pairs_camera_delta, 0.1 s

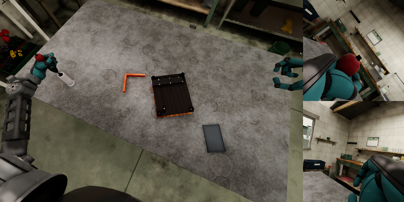R 427 -93 450, -58 -12 81, -10 -97 -21, 7, tips 18 31 107, 18 63 108, 6 43 74, -10 40 66. L -465 -213 635, 93 -34 12, 36 87 -33, 0, tips 35 -64 102, 20 -38 68, 6 -36 68, -9 -34 62. Base. Camera 737, 0 -36 -93

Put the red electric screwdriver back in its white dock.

R: position x=+0 y=+0 z=+0 grip=+1 thumb thumb_x=+0 thumb_y=+0 thumb_z=+1 index index_x=+0 index_y=+0 index_z=+0 middle middle_x=+0 middle_y=+0 middle_z=+0 ring ring_x=+0 ring_y=+0 ring_z=+0 | L: position x=+0 y=+6 z=+16 rotation rx=-0.2 ry=-0.4 rz=+0.2 thumb thumb_x=-1 thumb_y=-2 thumb_z=-1 index index_x=+1 index_y=-8 index_z=-12 middle middle_x=+0 middle_y=-7 middle_z=-10 ring ring_x=-1 ring_y=-8 ring_z=-7 | base forward=+0 left=+0 turn_left=+0.0
